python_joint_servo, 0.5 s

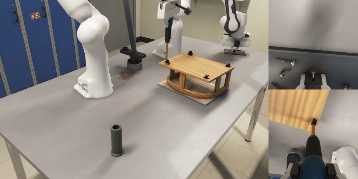R joints 33 -36 17 150 10 65 31, 288 -78 344, 2 0 -100, 19 -98 0, 34. L joints -56 28 6 139 -11 14 -98, 376 717 16, 0 0 -100, 85 53 0, 2. Camera 939 -1093 620, -58 67 -47, 76 65 0
right.servo_j([0.570, -0.624, 0.294, 2.612, 0.183, 1.128, 0.547])
right.gripper.move(0.034)
left.servo_j([-0.981, 0.480, 0.099, 2.425, -0.199, 0.243, -1.715])
left.gripper.move(0.002)

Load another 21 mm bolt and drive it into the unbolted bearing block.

right.servo_j([0.570, -0.624, 0.297, 2.625, 0.182, 1.113, 0.549])
right.gripper.move(0.000)
left.gripper.move(0.000)
